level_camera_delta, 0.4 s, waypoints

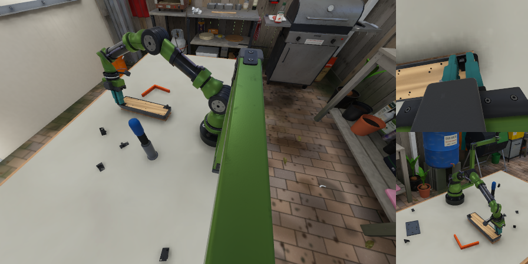R -439 472 595, -9 97 -22, -94 -1 33, 16. Camera 540, 0 78 62, 100 0 0

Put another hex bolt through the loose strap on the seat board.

R510486508500502500501
